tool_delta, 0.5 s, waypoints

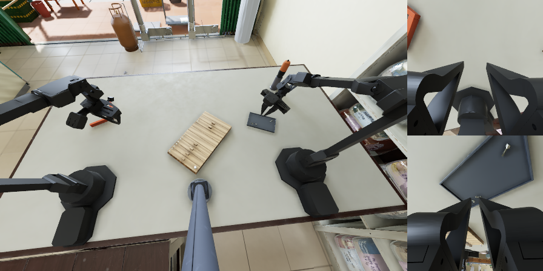R 313 589 469, -31 94 -15, 60 7 -80, 11. L -385 502 360, 0 100 1, 92 1 -40, 34. Head -6 60. Camera 652, 0 87 50, 100 0 0

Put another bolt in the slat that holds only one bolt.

R578553485513471543500 L500500500500500500499
